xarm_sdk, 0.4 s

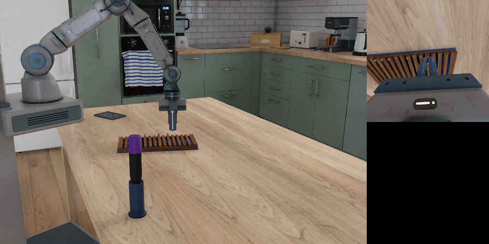R 460 -333 57, -7 -9 -99, 80 -60 0, 6. Base. Camera -593 -1488 513, 67 69 -27, 72 -69 0
arm.set_servo_cartesian([460.4, -332.6, 57.0, -179.8, 6.3, 53.2])
arm.set_gripper_position(46)
base.move(0.0, 0.0, 0.0)

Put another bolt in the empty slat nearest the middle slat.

arm.set_servo_cartesian([462.3, -328.2, 46.5, -179.9, 6.3, 53.2])
arm.set_gripper_position(0)
